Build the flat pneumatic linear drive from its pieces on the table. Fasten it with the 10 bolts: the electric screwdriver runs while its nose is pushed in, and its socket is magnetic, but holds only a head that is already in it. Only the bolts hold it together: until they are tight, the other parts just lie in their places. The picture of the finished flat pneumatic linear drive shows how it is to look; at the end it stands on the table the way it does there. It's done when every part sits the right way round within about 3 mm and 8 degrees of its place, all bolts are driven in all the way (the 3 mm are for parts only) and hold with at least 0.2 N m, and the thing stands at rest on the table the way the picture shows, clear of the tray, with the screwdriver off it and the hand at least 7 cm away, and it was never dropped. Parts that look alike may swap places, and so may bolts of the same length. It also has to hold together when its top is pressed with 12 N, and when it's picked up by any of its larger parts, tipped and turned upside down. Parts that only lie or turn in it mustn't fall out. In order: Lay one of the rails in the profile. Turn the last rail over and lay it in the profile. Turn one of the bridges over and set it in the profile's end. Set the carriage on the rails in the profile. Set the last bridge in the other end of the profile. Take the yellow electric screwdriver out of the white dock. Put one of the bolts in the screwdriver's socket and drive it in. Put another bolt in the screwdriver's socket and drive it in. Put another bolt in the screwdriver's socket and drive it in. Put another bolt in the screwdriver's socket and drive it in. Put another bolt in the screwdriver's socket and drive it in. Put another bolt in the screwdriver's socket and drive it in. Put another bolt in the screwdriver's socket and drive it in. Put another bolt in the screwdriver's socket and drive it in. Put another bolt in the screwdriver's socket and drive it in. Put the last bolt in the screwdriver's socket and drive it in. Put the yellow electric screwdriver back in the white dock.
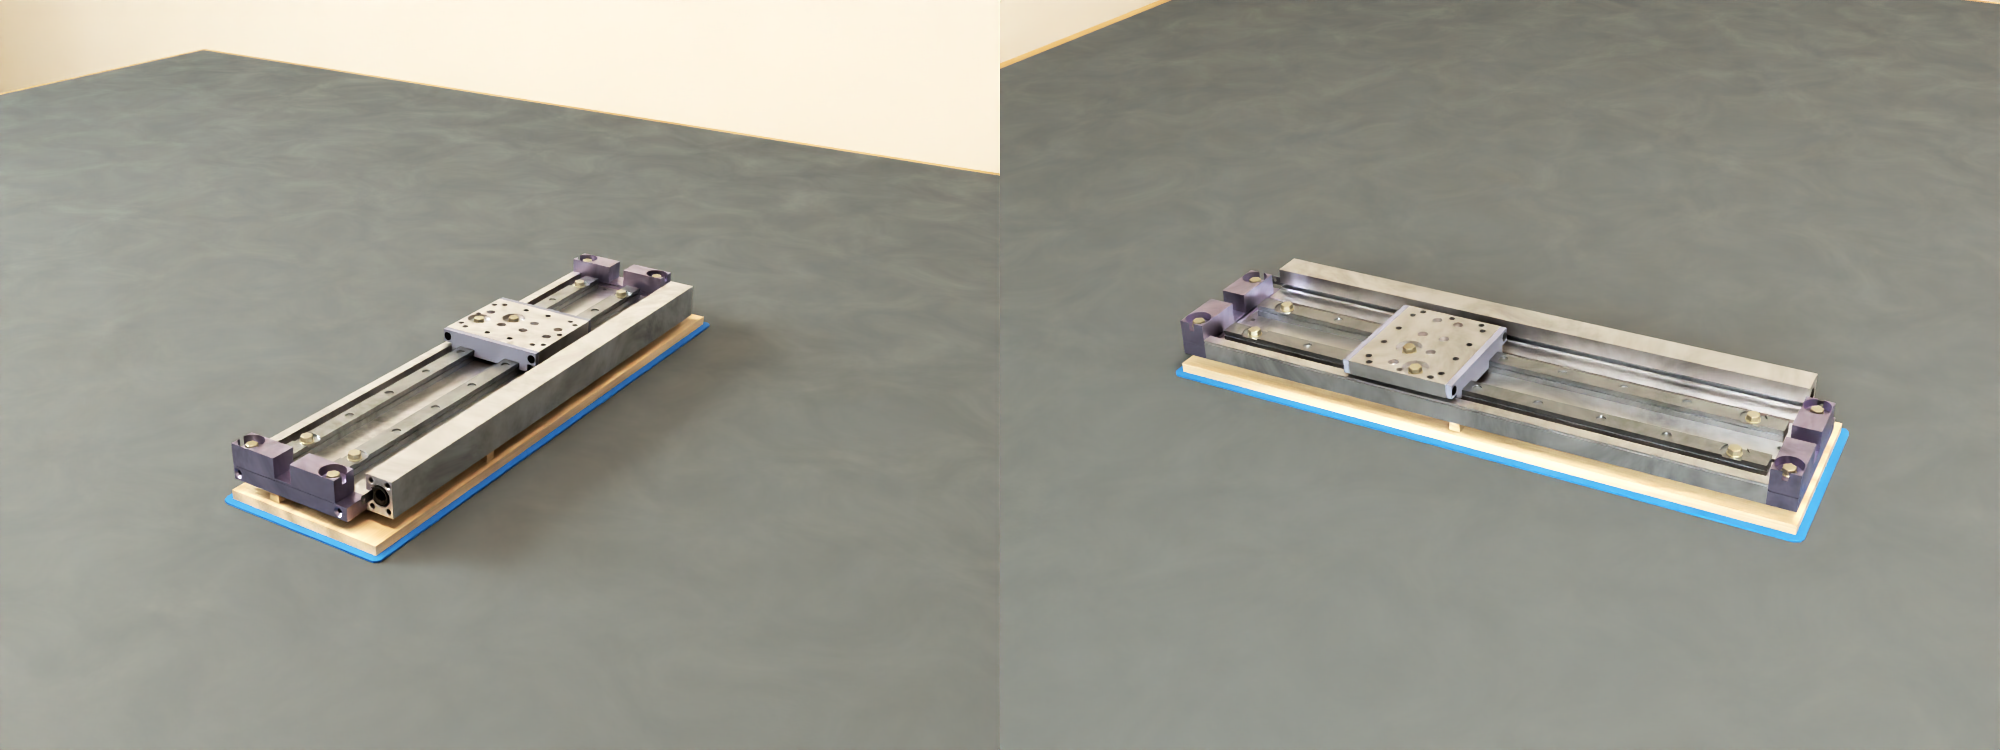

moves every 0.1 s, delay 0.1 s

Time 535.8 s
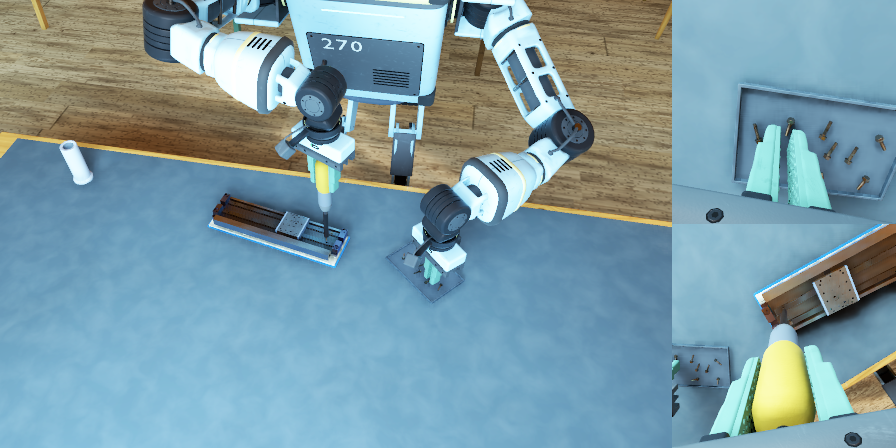C550 R490699444500600501419500559034e422636479 L546747420500600500446500584008e608690466

R500502499 L495501499500499500500
R500504499 L492502498
R500503500 L492503497500499500500
R500502500 L495503498
L498503499
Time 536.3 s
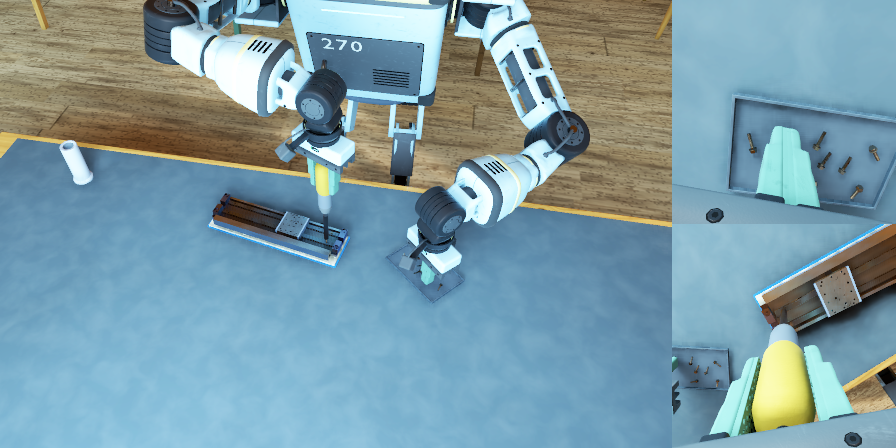C550 R490701443500600501419500559034e422637479 L543747420501600500445500583000e605690465

L499503500
R501499500 L497502498
R502499500 L496502497
R501499501 L495501495
R500499502 L495500495
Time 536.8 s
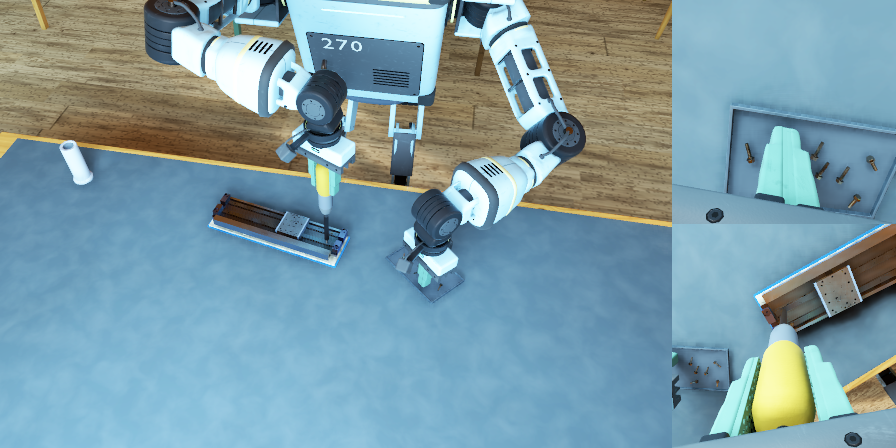C550 R490701443500600500419500559034e422637478 L541748419501600500445500583000e603690464

L496499496
R498499500 L499497499
R498499499 L504495503
R499499499 L508494506500499500530
R500500499 L509496506
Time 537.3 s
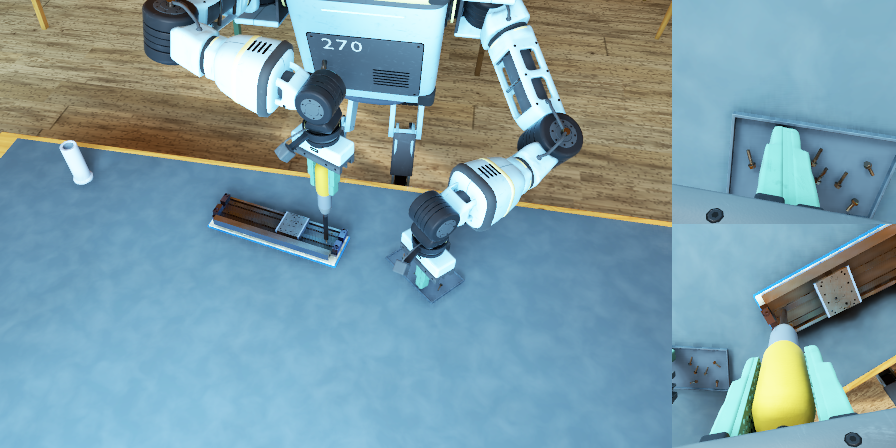C550 R490701443501600500419500559034e422637479 L541747417501600500445500583000e602690464

R501499499 L507498504500500500500
R502499499
R502499500 L501500501
R500499501
R499499502
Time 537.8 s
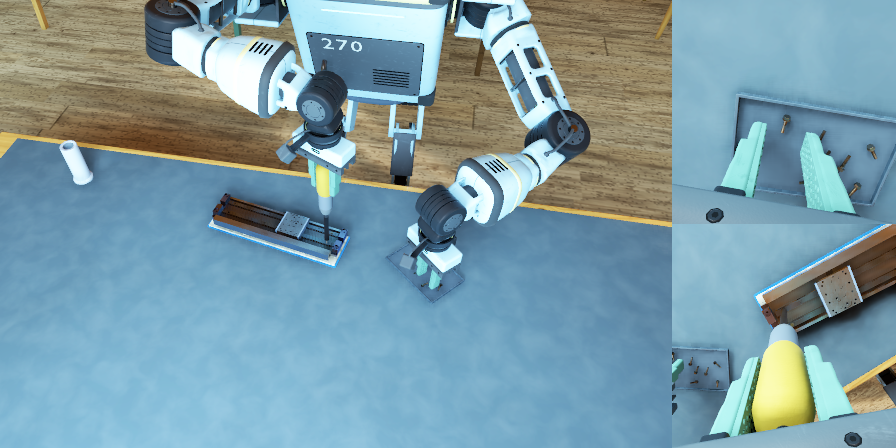C550 R490702443500600501419500559034e422637478 L543746419500600500444500583030e606689465

R499499501
hold
hold
hold
hold
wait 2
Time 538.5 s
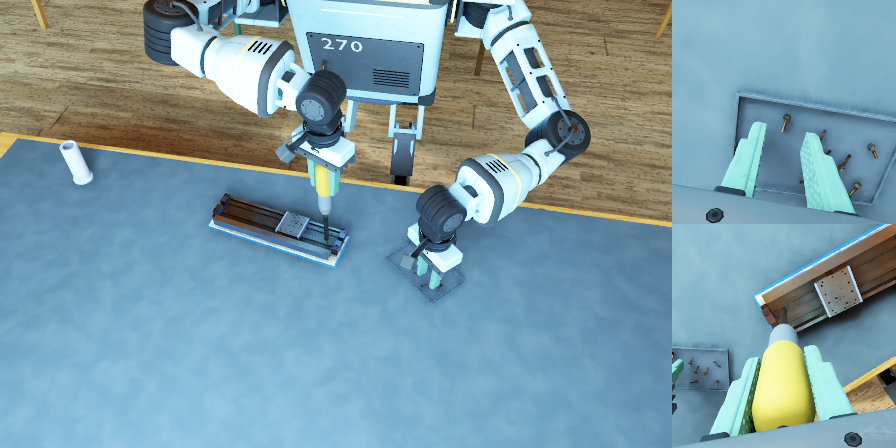C550 R490702443500600500419500559034e422637479 L543746419501600500444500583030e606689465

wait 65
L500500500500500500480
R500501500
R500502500 L500501500
R500504500
R501505500 L500502500
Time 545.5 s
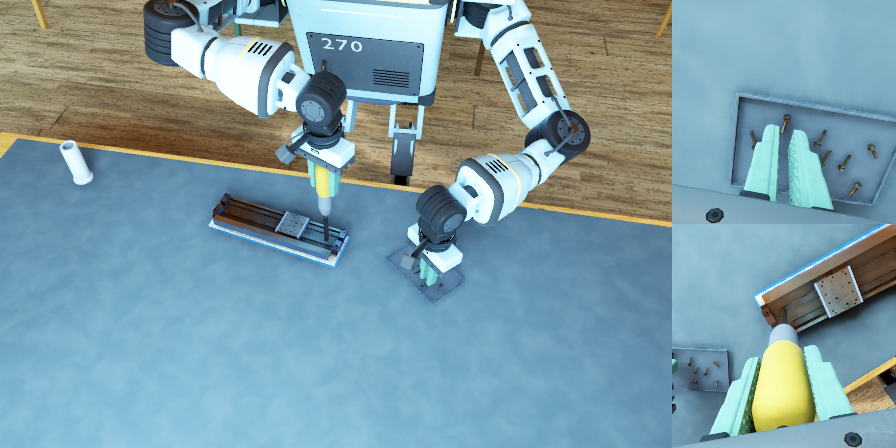C550 R490703443500600500419500559034e422638478 L543746419500600500444500583010e606690465

R501505500 L501503499
R500506501 L501503499
R499507501 L500505500499500501500
L500507501
R500505500 L500507501500500500500
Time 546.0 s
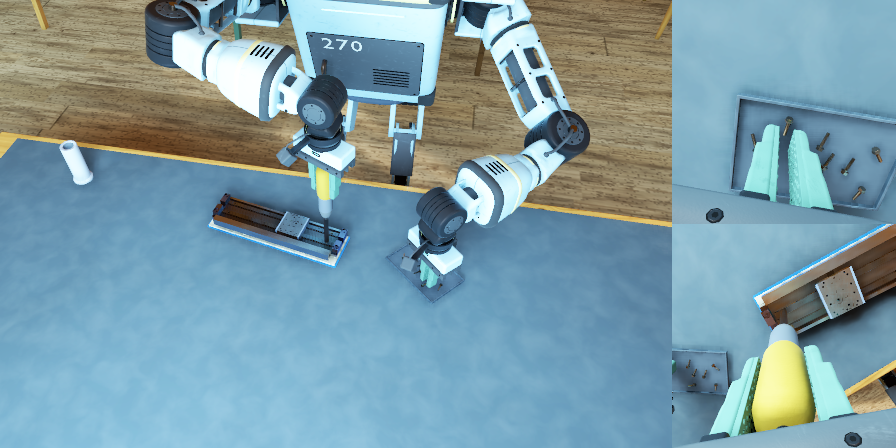C550 R490704443500600500419500559034e422638478 L544748419500600500444500583010e606690465

R500505500 L500505500
hold
L500501499
L500501499500500500490
hold
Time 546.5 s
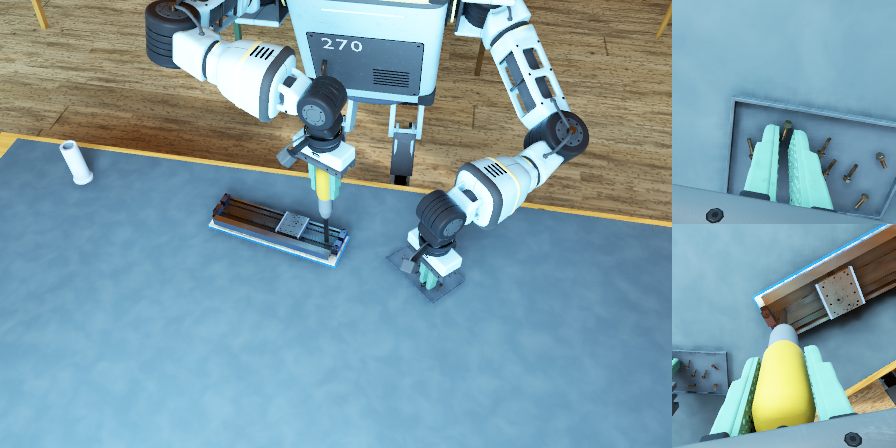C550 R490704443500600500419500559034e422638478 L544750420500600500444500583010e606691466

R500505500
hold
hold
hold
hold
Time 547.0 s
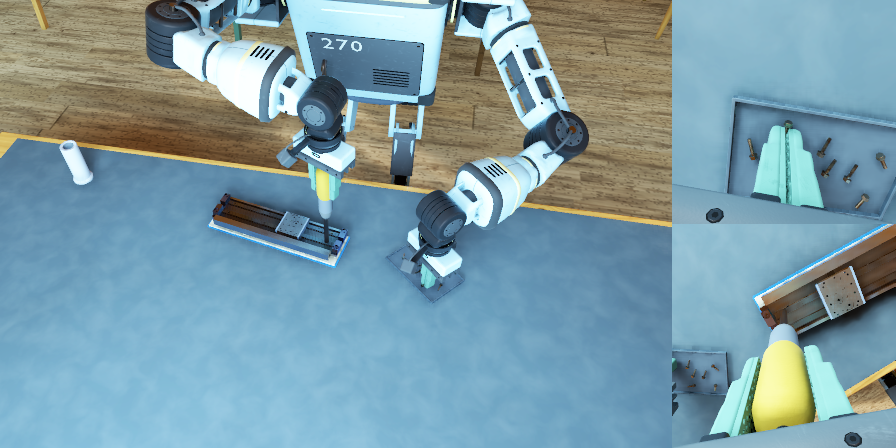C550 R490704443500600500419500559034e422638478 L544750419500600500444500583001e605691466

R499505500
hold
R499505501
hold
hold
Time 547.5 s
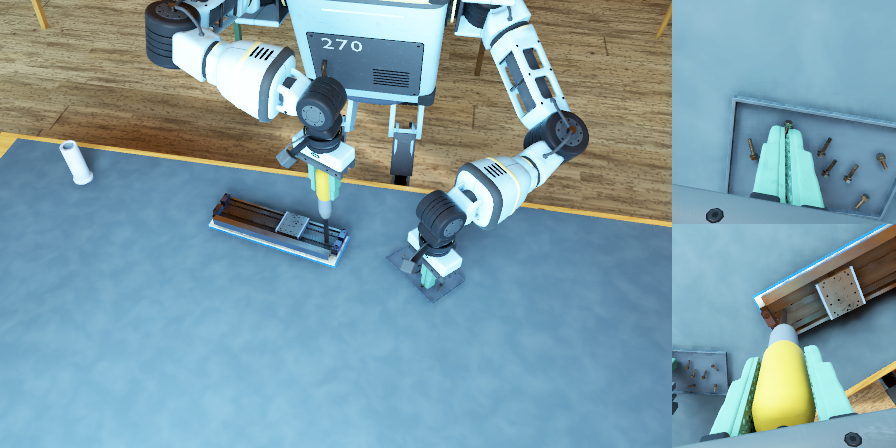C550 R490705443500600500419500559034e422639478 L544750419500600500444500583001e605691466

hold
hold
R500505500
hold
hold
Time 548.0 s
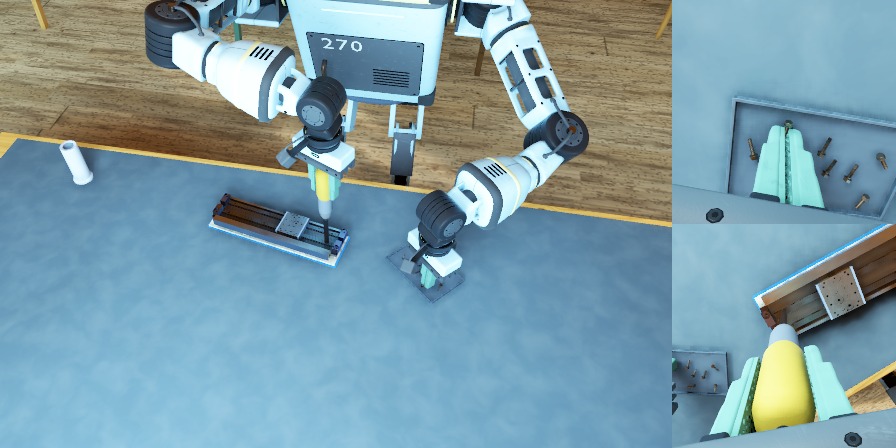C550 R490705443500600500419500559034e422639478 L544750419500600500444500583001e605691466

hold
hold
R500505500
hold
hold
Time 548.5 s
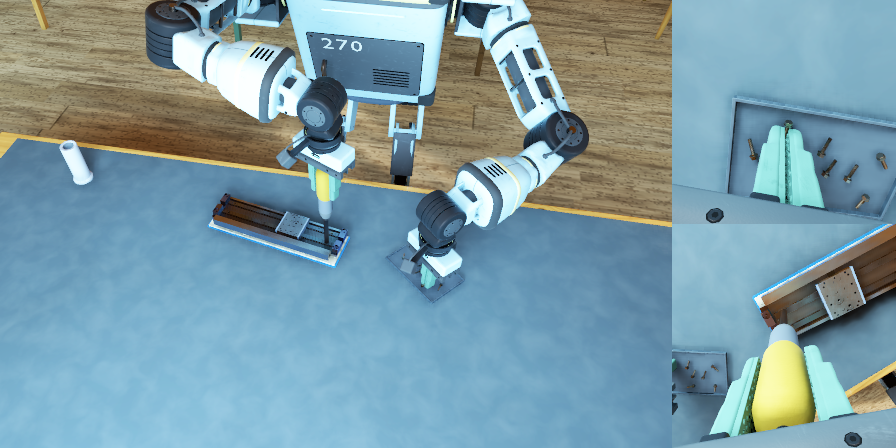C550 R490705443500600500419500559034e422639478 L544750419500600500444500583001e605691466

hold
hold
hold
hold
hold
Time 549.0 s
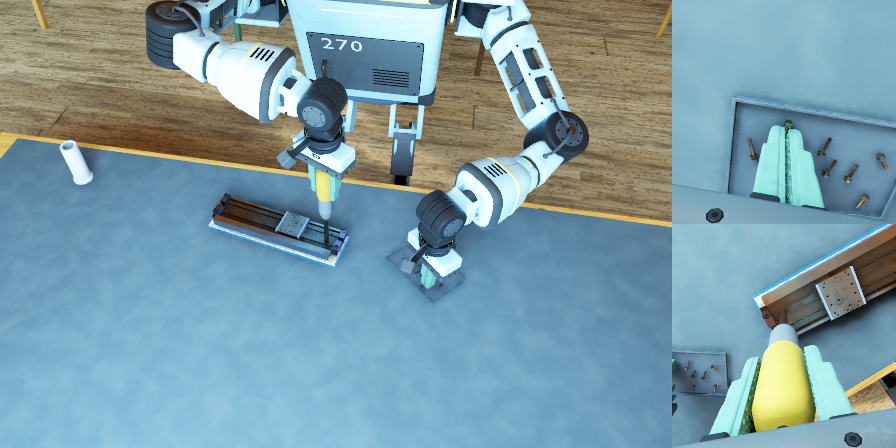C550 R490705443500600500419500559034e422639478 L544750419500600500444500583001e605691466

R499505500
hold
hold
hold
hold
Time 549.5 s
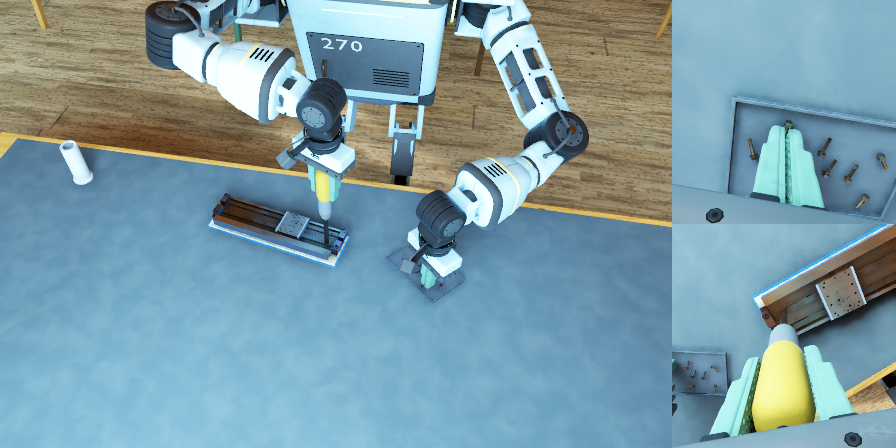C550 R490705443500600500419500559034e422639478 L544750419500600500444500583001e605691466

hold
hold
hold
hold
hold
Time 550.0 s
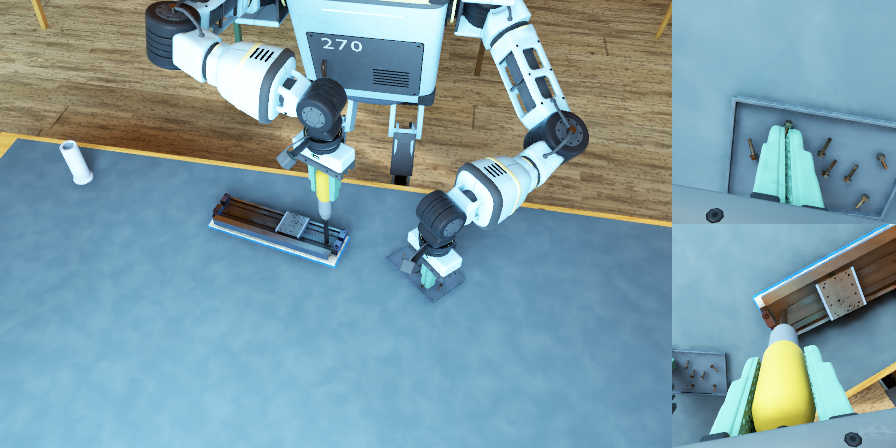C550 R490705443500600500419500559034e422639478 L544750419500600500444500583001e605691466

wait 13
R499503500 L500499500
R500500500 L500496500
R500495500 L499491500500501502500
R500489500 L497488502500503505500
R500481500 L494486505501505511500
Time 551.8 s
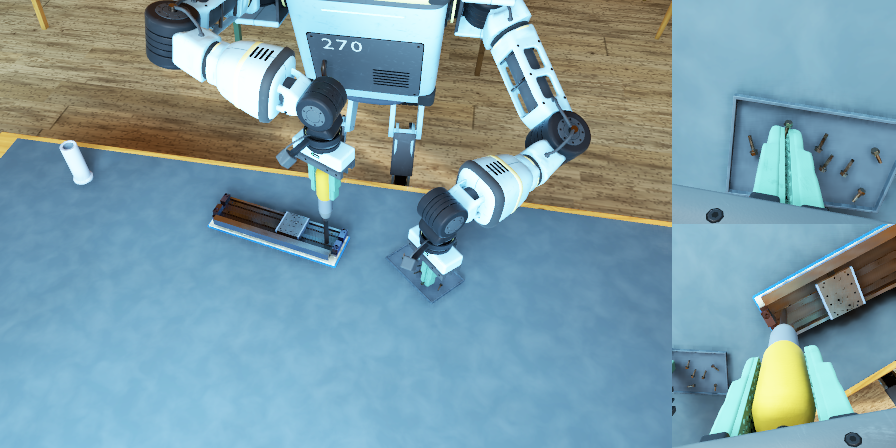C550 R490703443500600501419500559034e422638478 L543746420497600500446498584001e607690466

R501476500 L491486509501508517500
R504474500 L488487512500510522500
R508472500 L484488514500512526500
R514468499 L483487515499513528500
R520466498e519480498 L484487515497512530500
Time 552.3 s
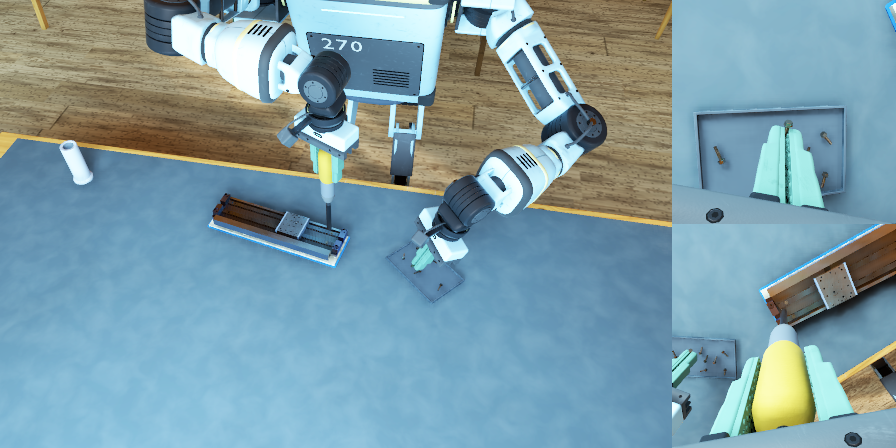C550 R492691443500600501419500559034e423633479 L537740425462592503465482592001e616691472

R525465497 L485486514496512530500
R528467496 L485486514495511530500
R529475496 L485488515494510530500
R529482496 L485486515493509531500
R527491496 L486484515492507530500
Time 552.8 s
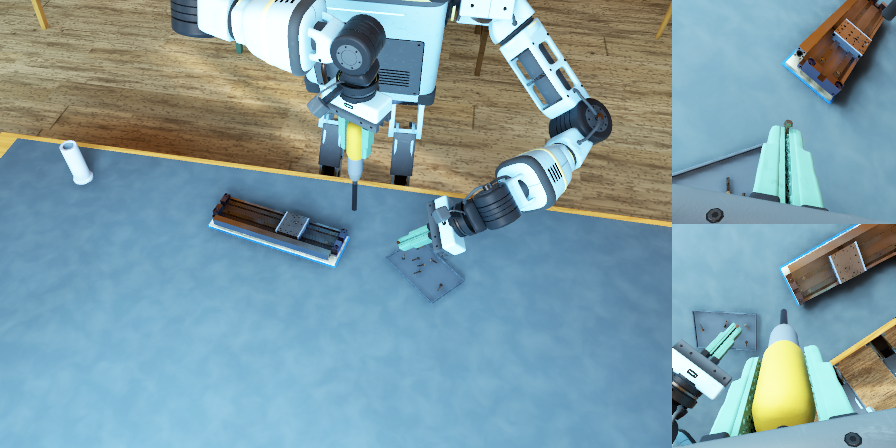C550 R506674441500600501419500559034e437624478 L528732433420559507496482598001e625697484

R523497497 L486484514491506529500
R517499498 L485486512492505525500
R511499499 L484490510494504520500
R505499500 L485492508496502514500
R502499500 L487495505498501508500
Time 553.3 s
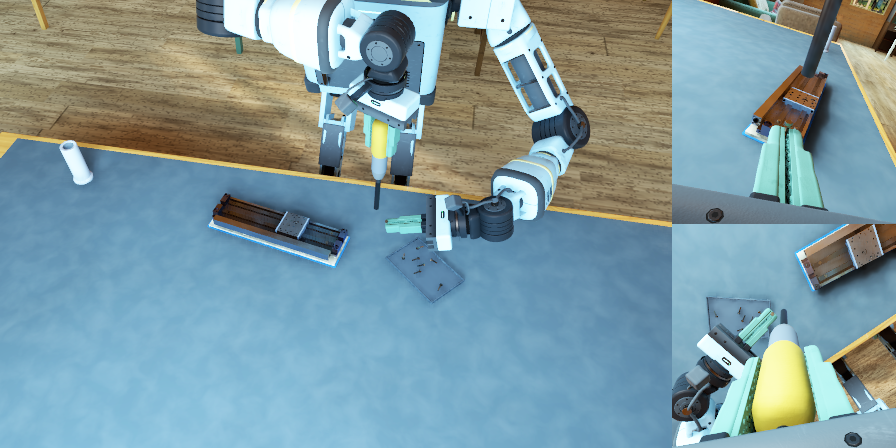C550 R516673440500600501419500559034e448623477 L521725439402520510510498599001e621710495

L489497503499500504500
L492499501
hold
hold
L500500501
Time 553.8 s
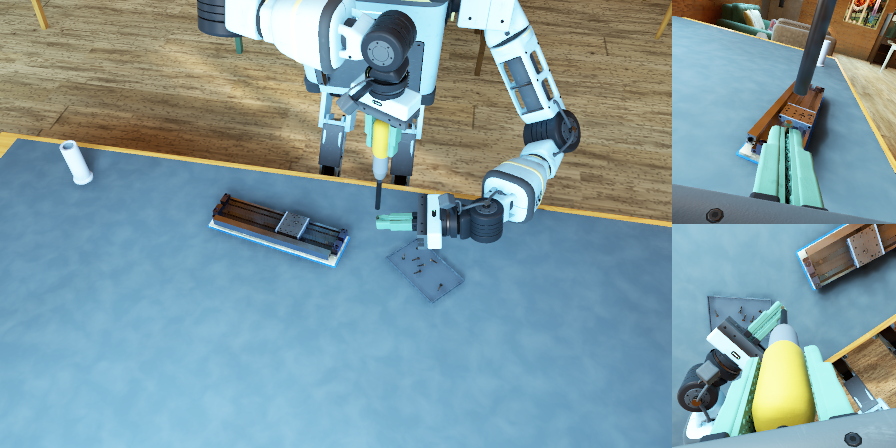C550 R516673440500600500419500559034e449623477 L516724440402515510510500600001e617713496

hold
L500500500
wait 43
L500498500
L500494500499500500500
L500490500
L499489500
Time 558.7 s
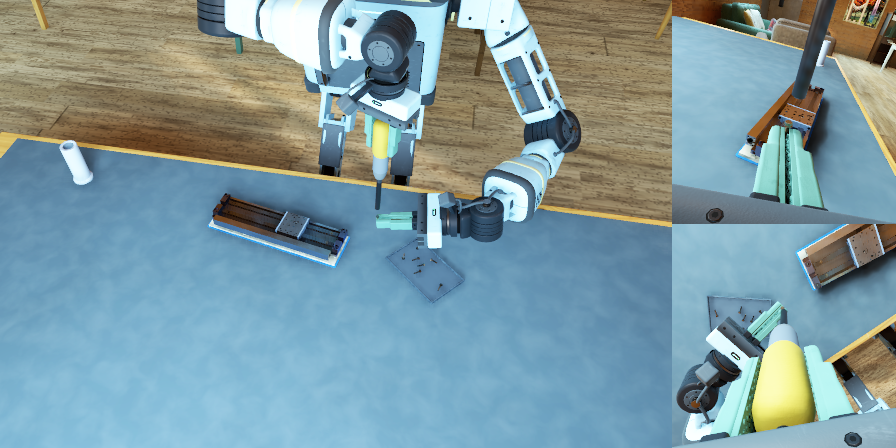C550 R516673440500600501419500559034e448623477 L516722440402515510510500600001e618712496

L499489500
L500491499
L500493499
L500496500
R500499500500494500500 L500497500
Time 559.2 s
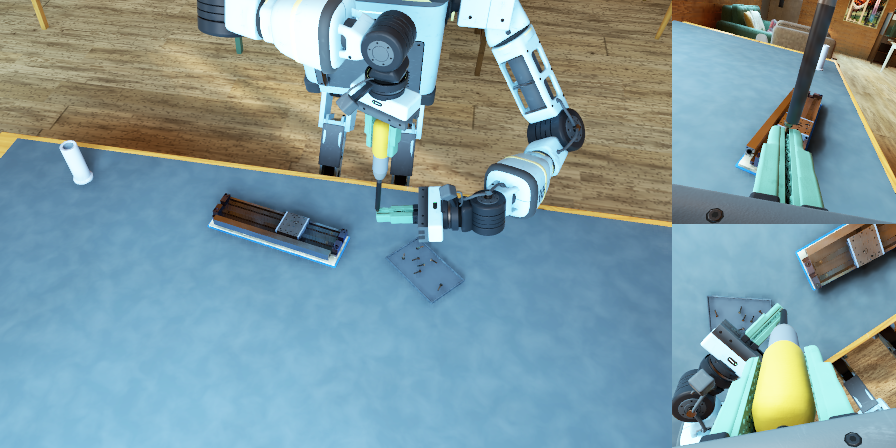C550 R516673440500600500419500559034e448623477 L516718440402515510510500600001e618711495

R501500500500484500500 L500498499
R501501500500477500500
R500501500500475500500 L501499500
R500501500500475500500 L501498501
R500501500500475500500 L501498502
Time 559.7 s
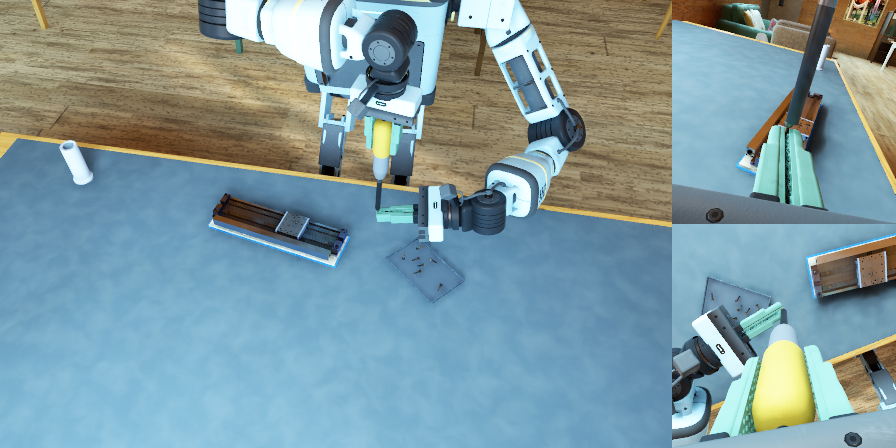C550 R516673440500600500404500529034e449625476 L516717440402515510510500600002e619711495

R500501500500474500500 L500499503
R500501500500474500500 L499499502
R500501500500475500500 L498498501
R500500501500475500500 L497498499
R500501501500475500500
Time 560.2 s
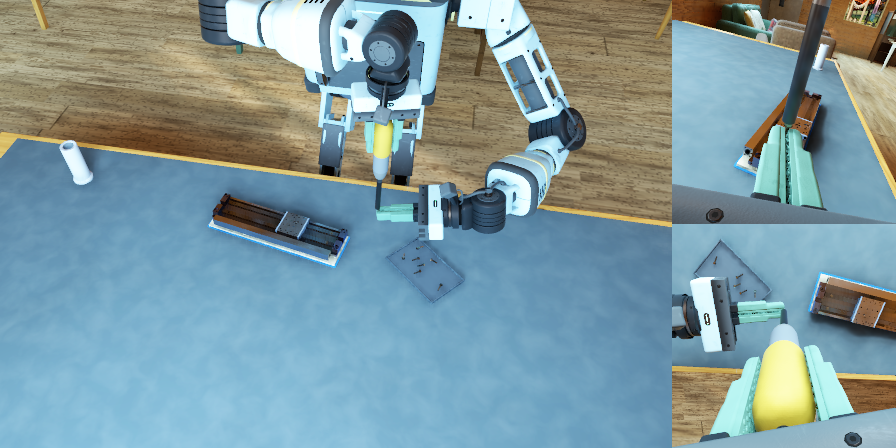C550 R516673440499600501401500486034e449626476 L516717440402515510510500600001e619711495

R500502501500475499500 L501499498
R501501501500475499500
R501501501501474500500 L502498499
R500501501501474500500 L501499501
R500501501501475500500 L500499501
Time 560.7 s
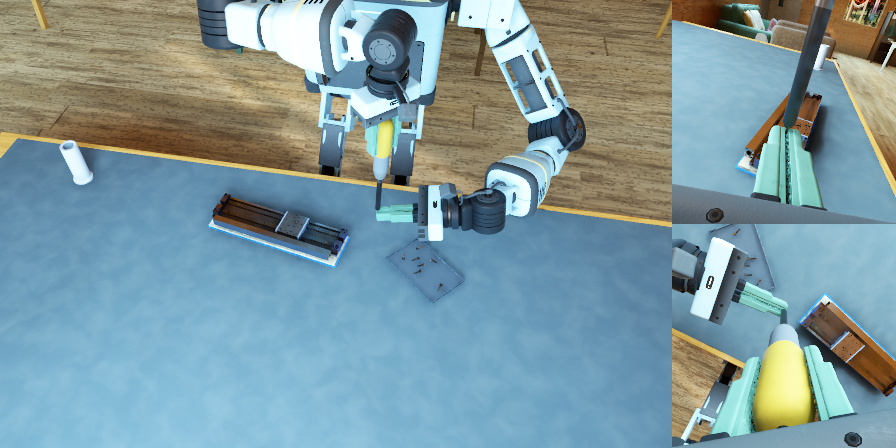C550 R517673440500600500419499442034e449628475 L516717440402515510510500599001e619711495

R499501500501475500500 L499499501
R500501500501475500500
R500500501500475500500
R501500501500475500500
R500500500500475500500 L501499500
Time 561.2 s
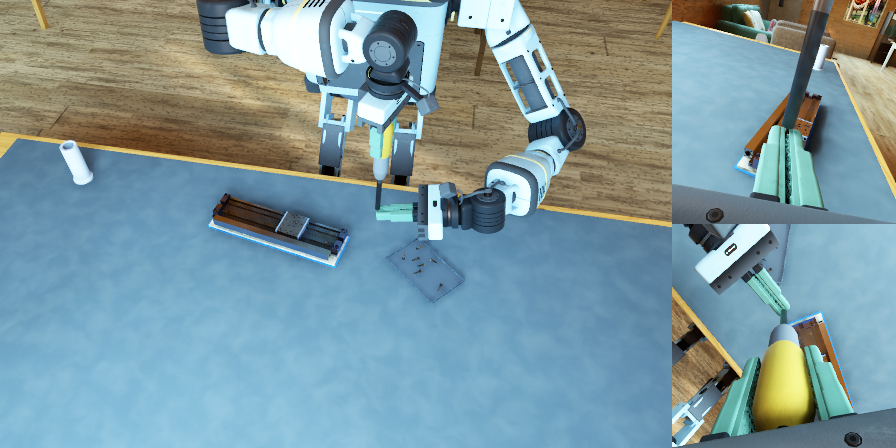C550 R516673440499600500454500411034e449630475 L516717440402515510510500600001e619711495

R500500500500475500500
R500500500500480500500
hold
hold
hold
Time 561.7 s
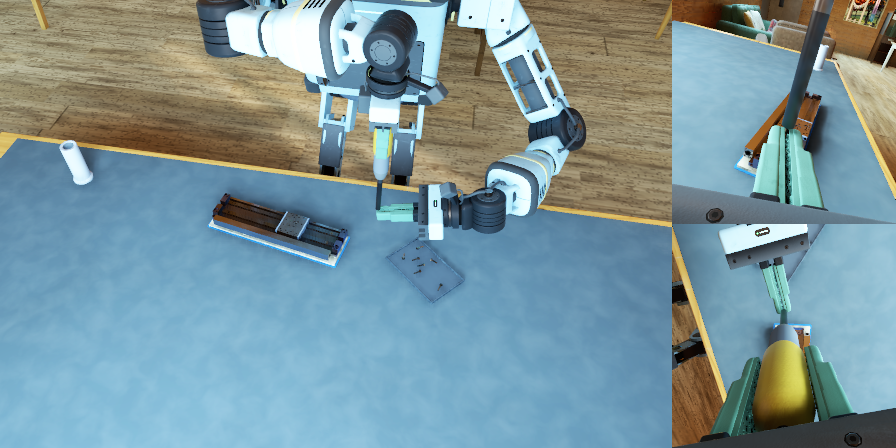C550 R517673440499600500489500401034e449631474 L516717440402515510510500600001e619711495

hold
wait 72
L500500500500500500514
L500500500500500500510
hold
L501501500
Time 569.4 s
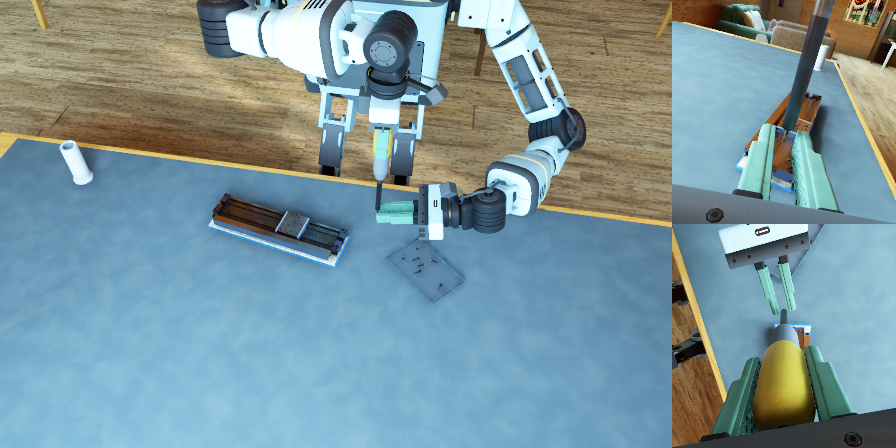C550 R517673440499600500489500401034e449631474 L516717440402515510510500600011e619711495

L504501500
L508502499499500498500
L511504499498500495500
R497499501 L513508498496501491500
R492500503 L516511496494502487500
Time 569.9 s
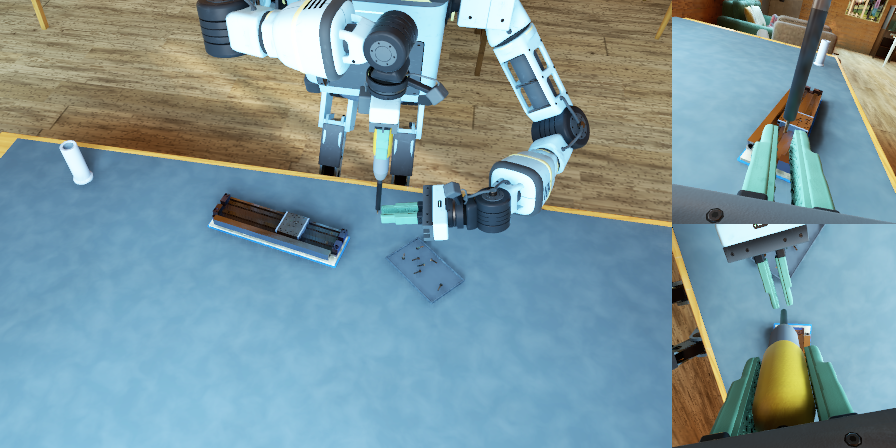C550 R517673440499600500489500401034e449631474 L519718440402519509510501599011e621709495

R484503506 L517514495492503481500
R477505510 L517517496490503477500
R470506514 L518518495489504475500
R463508517 L519518495489505473503
R461509518e458504510 L520518494490505473500
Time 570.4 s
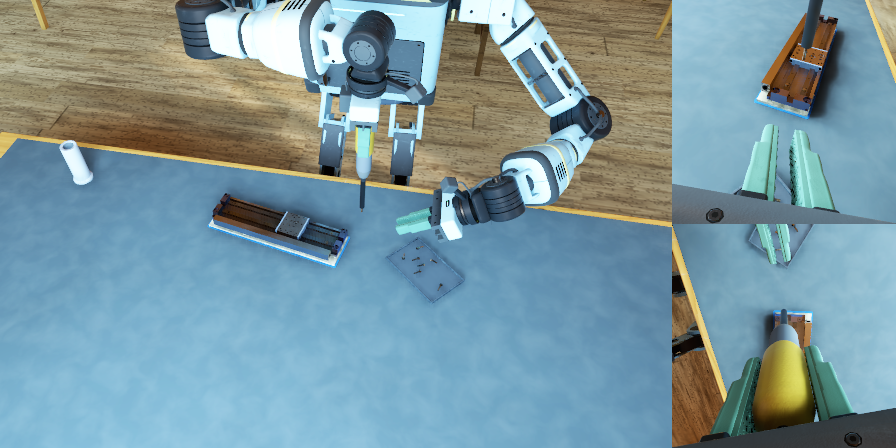C550 R505676445499600499489499401034e433633476 L529727437419557509519513597013e628696487

R460509518 L520517494491506473495
R458509518 L520517495492507473500
R455509517 L519514495492508474500
R453511517 L520517496493508473500
R453510518 L520516495493508473500
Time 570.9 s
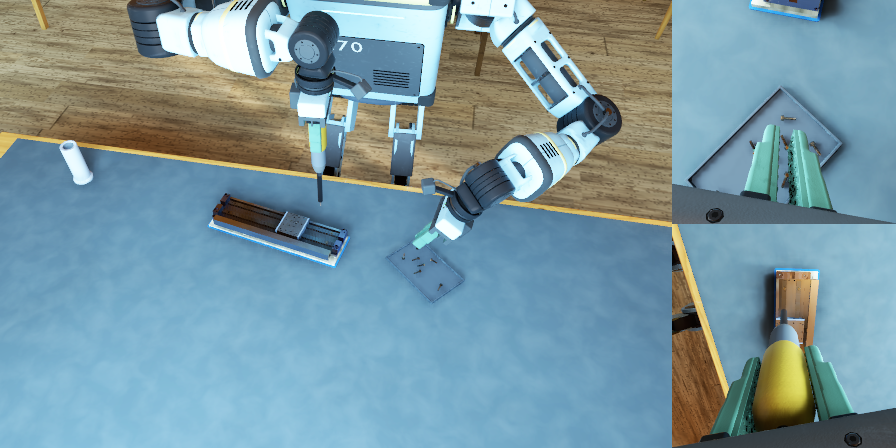C550 R484681453500600499489499401034e413636482 L539735435453588506536514592009e626692480

R452510519e458507530 L519515495494508475500
R451511521 L518515496496507478500
R452510521 L513514498497505483500
R455507520 L508511498498504488500
R457509519e470506539 L505510499499502493500
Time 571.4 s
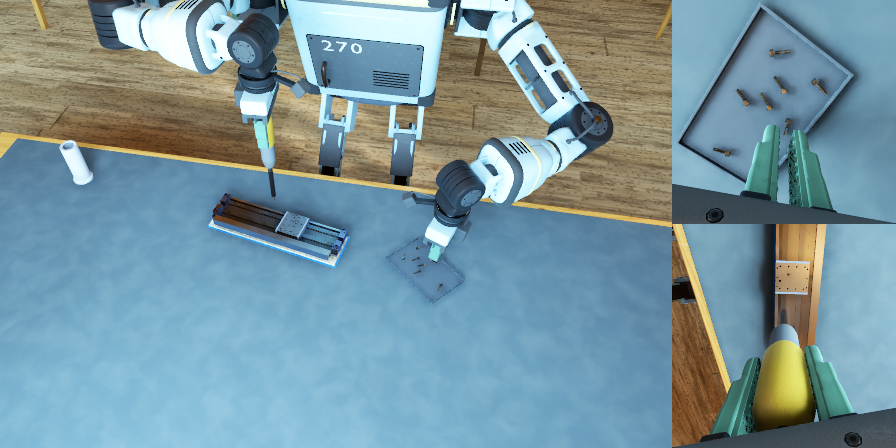C550 R458687463500600500489500401034e390642499 L549743433494600501551503586009e619690472

R460511518 L503507499
R466513516 L501504500500500499500
R474514512
R483514507
R490514503
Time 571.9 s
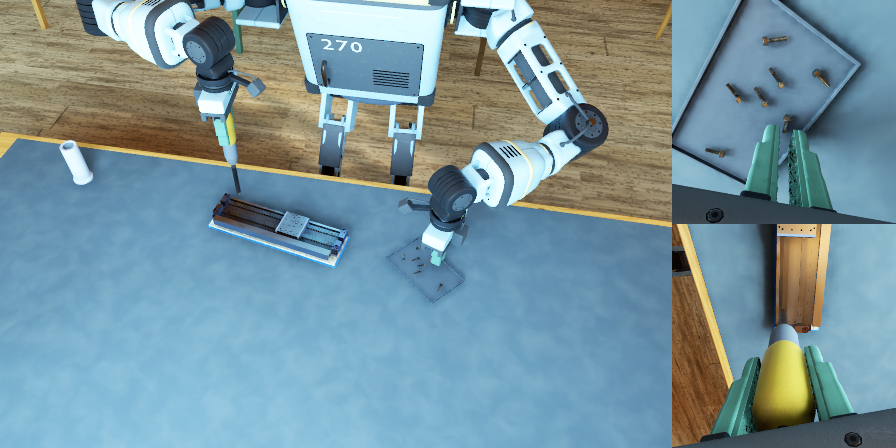C550 R438694472500600500489500401034e377647518 L550746433501600500553500585009e617691471

R495511501
R498508500
hold
R500501500
hold
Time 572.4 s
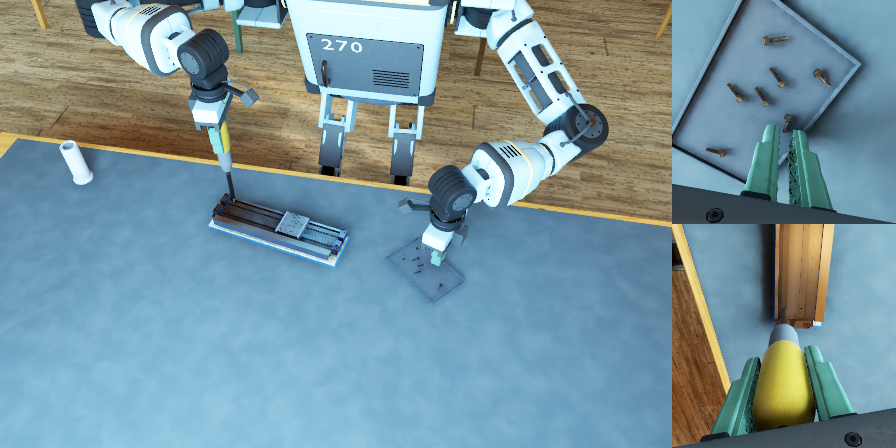C550 R435700472499600500489500401034e375649521 L550746432500600500553500585009e617691471

hold
hold
hold
hold
hold
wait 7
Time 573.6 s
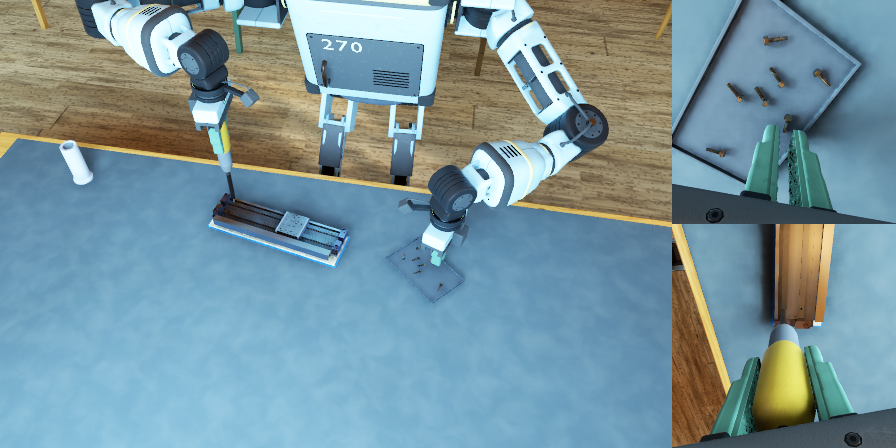C550 R435700472499600500489500401034e375649521 L550746433500600500553500585009e617691471

hold
hold
hold
hold
hold
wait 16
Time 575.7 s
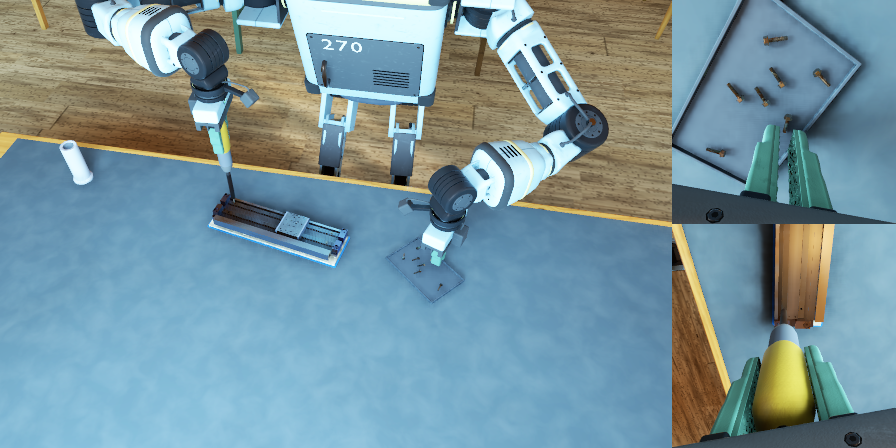C550 R435700472499600500489500401034e375649521 L550746432500600500553500585009e617691471

hold
hold
hold
hold
hold
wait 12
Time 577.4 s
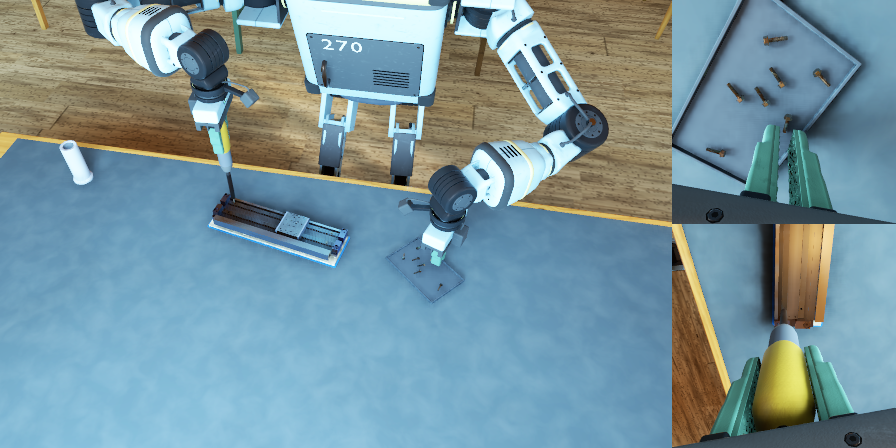C550 R435700472499600500489500401034e375649521 L550746432500600500553500585009e617691471

hold
hold
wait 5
L500500500500500500491
R500500500 L499501502
R501502500 L497502505
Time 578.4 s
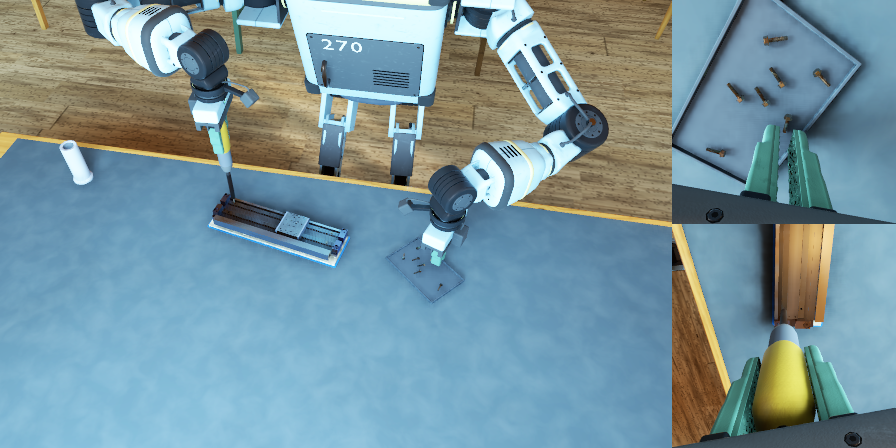C550 R435700472499600500489500401034e375649521 L550746432500600500553500585007e617691471

R501503500 L496503508
L496503508
R500500499 L497504505
R500500498 L499504502
L499503499
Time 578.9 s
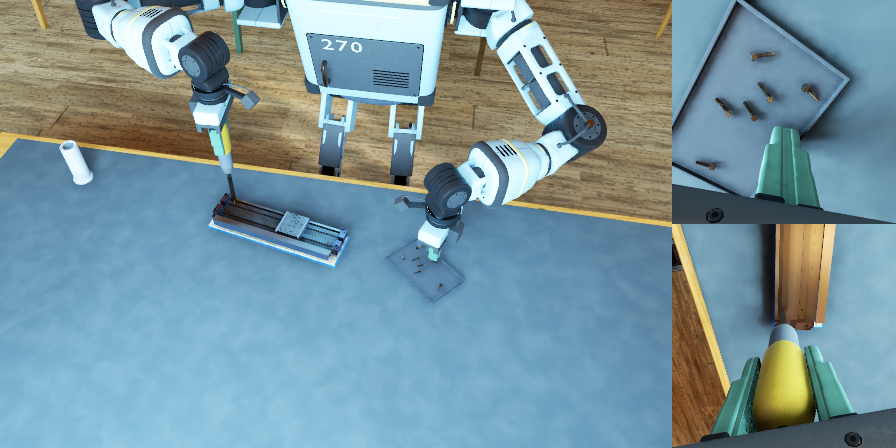C550 R435701472499600500489500401034e375650520 L548748436500600500553500585000e616692472

R502499500 L497503498
R502499501 L495503496
R501500502 L495503495
R500500502 L494503494
R499499501 L494503493
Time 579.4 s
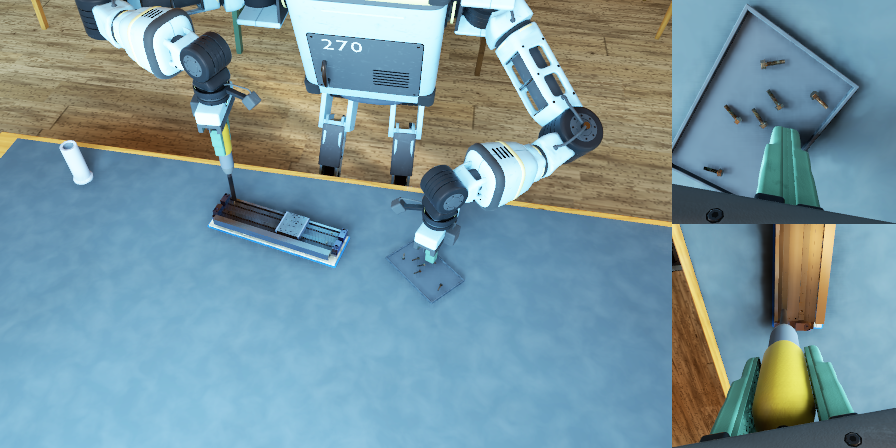C550 R436702473499600500489499401034e375650520 L546748434500600500553500585000e613692470

R498498500 L495502494
R498498498 L497500496
R500499498501499500500 L500497497
R501499498 L505495496500500500530
R502499499 L509495495
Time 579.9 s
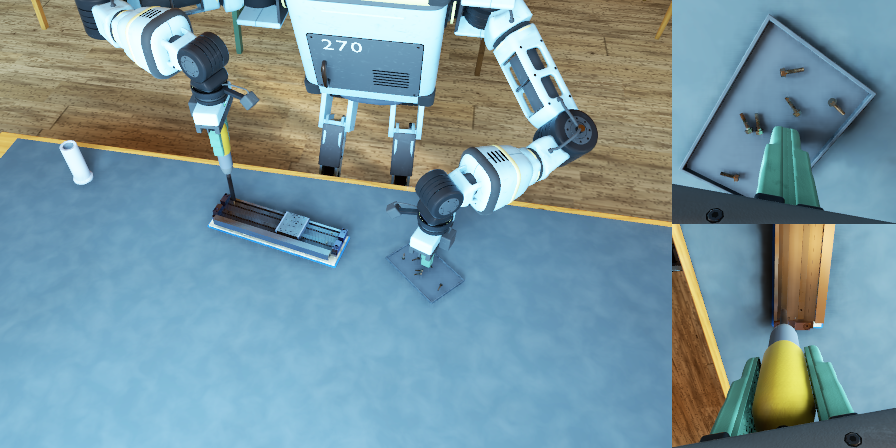C550 R435701472500600500490500401034e375650520 L545747431501600500553500585000e612692469

R502499501 L509497496
L506499497
R500499501 L503499499
R500500501
R500500501
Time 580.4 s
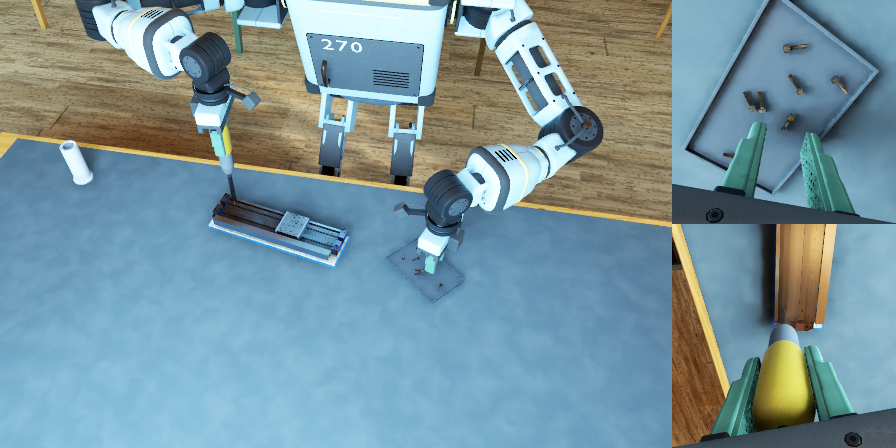C550 R436701472499600500490500401034e376650520 L548746430500600500553500585030e614691469

hold
hold
hold
hold
hold
hold
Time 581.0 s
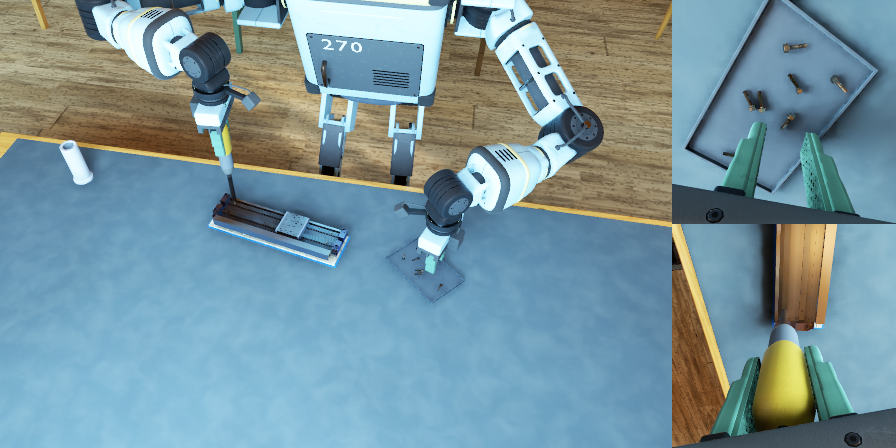C550 R436702472499600500490500401034e375650520 L548746430500600500553500585030e614691469

hold
hold
hold
hold
hold
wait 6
